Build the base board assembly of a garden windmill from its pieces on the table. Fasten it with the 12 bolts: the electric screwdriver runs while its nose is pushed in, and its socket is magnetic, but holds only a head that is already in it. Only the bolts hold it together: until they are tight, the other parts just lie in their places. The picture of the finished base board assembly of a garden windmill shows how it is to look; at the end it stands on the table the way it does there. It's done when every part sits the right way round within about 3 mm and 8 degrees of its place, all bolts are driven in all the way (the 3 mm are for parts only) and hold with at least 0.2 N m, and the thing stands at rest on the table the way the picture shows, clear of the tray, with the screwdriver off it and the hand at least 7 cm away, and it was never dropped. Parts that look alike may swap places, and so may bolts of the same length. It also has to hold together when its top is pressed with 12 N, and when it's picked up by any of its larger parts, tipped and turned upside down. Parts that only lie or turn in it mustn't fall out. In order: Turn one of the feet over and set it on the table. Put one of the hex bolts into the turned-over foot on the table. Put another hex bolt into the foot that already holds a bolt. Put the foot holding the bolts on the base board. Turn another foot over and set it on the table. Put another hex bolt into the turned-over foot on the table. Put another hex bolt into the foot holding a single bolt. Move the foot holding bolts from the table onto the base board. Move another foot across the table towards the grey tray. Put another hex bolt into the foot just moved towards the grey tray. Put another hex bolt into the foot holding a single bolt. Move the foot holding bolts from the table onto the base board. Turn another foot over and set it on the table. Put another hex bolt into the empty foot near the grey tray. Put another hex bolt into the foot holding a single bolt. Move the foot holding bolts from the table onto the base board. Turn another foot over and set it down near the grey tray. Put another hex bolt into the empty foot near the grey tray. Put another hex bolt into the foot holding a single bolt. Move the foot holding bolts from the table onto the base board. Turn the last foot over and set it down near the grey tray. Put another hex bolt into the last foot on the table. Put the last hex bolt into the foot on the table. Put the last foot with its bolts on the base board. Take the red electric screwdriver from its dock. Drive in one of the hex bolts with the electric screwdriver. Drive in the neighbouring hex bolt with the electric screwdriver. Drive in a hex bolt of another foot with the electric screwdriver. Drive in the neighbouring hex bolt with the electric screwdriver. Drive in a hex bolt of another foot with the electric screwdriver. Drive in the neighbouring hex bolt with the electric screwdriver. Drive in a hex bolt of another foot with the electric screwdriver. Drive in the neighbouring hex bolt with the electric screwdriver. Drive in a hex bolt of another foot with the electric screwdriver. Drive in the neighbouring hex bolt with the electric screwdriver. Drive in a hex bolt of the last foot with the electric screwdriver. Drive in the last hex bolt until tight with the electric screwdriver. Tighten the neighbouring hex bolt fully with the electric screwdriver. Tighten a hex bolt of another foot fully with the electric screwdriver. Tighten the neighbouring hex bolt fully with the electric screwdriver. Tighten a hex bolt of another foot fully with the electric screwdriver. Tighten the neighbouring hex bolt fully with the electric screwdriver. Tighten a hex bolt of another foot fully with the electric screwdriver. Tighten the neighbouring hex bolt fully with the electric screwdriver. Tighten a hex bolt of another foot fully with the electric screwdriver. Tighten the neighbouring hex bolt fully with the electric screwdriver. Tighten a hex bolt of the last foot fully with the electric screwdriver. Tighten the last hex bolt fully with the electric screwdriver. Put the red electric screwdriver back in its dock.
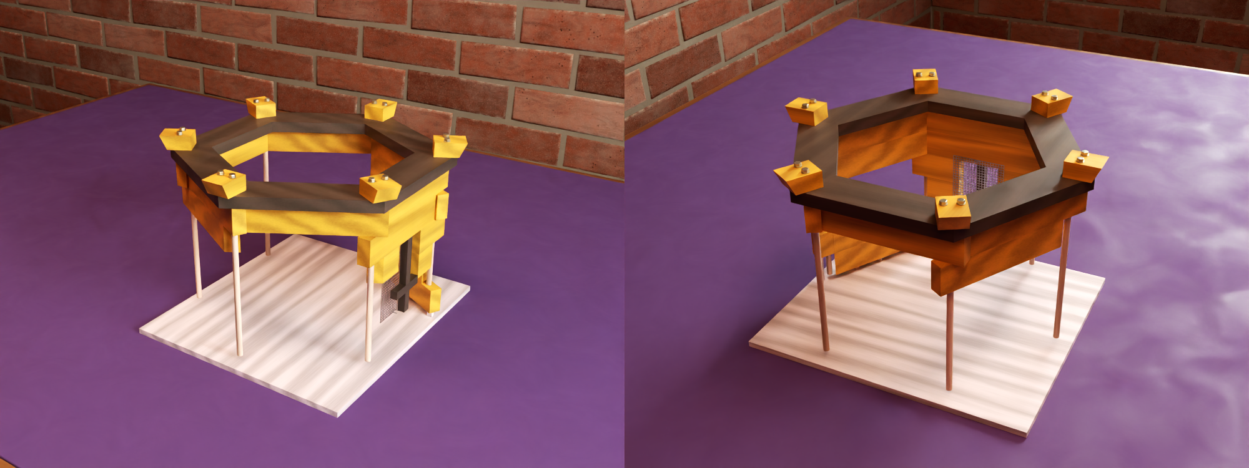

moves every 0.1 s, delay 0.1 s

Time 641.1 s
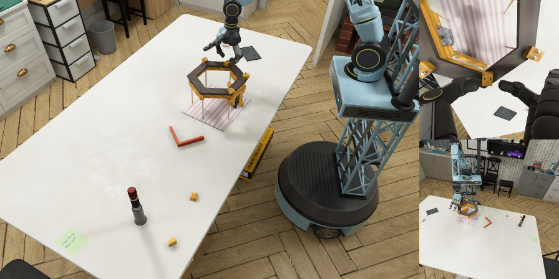C547 R523729603495600503429494570036t500469657i530622659m500529660r470625657e612583586

hold
hold
hold
hold
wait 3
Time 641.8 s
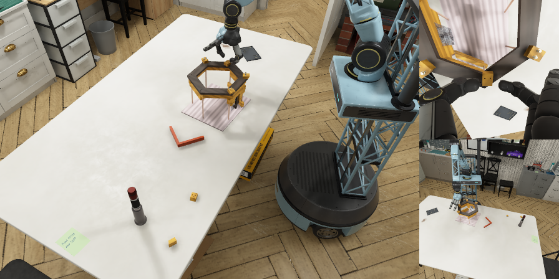C547 R524729603496600504429494570036t500469657i530622659m500529660r470625657e612583585

hold
R500503500
R500508500
R500511500
R500510500
R501508500
